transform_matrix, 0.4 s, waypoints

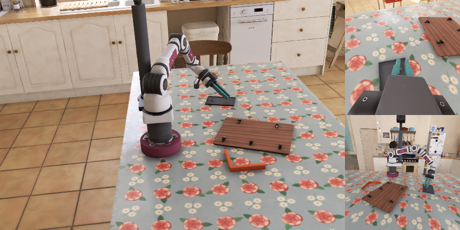R 343 364 45, 66 -45 -61, -56 -83 0, 11. Camera 45 -1306 819, 1 89 -46, 100 -4 -7
matrix: 0.499 -0.565 0.657 0.343 -0.345 -0.825 -0.447 0.364 0.795 -0.003 -0.607 0.045; gripper: 0.011

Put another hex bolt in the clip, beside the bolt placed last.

matrix: 0.500 -0.564 0.657 0.339 -0.345 -0.826 -0.446 0.368 0.794 -0.004 -0.607 0.026
